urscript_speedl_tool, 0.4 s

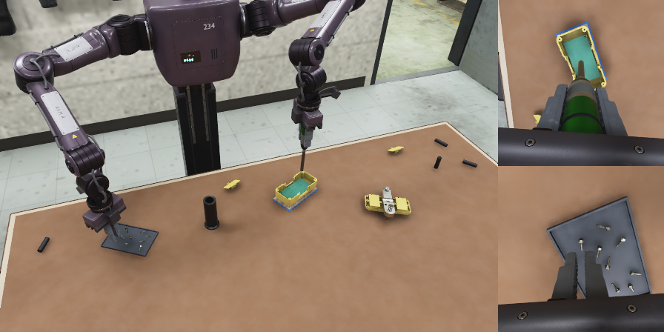R -413 937 782, 6 100 -3, 54 0 84, 8. L 166 747 997, 0 100 1, 31 1 -95, 30. Base. Camera 1736, -1 65 76, 100 1 0

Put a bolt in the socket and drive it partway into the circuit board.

speedl(in_tool([0.000, 0.001, 0.047, 0.01, -0.02, 0.03]), a=5) # right
rq_move(234) # right
speedl(in_tool([0.000, 0.000, 0.000, 0.00, 0.00, 0.00]), a=5) # left
rq_move(255) # left
set_base([0.000, 0.000, 0.000])
